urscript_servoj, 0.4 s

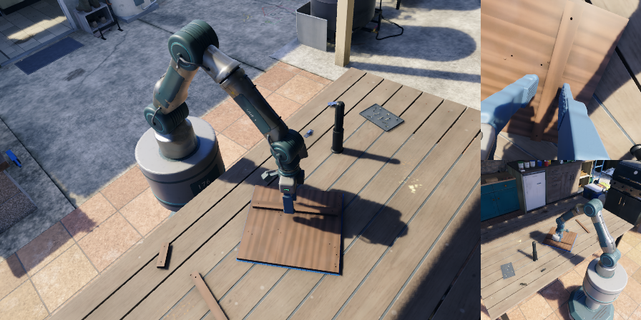R joints -9 31 107 0 41 -24, 552 82 807, 0 0 -100, -54 84 0, 40. Torso joints 58. Base. Camera 1044 -436 1770, -57 40 -72, 69 71 -15
servoj([-0.1589, 0.5453, 1.8669, -0.0059, 0.7201, -0.4134])
rq_move(143)
set_torso([0.058])
set_base([0.000, 0.000, 0.0000])

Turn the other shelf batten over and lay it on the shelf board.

servoj([-0.1055, 0.4236, 2.0310, -0.0062, 0.6807, -0.4660])
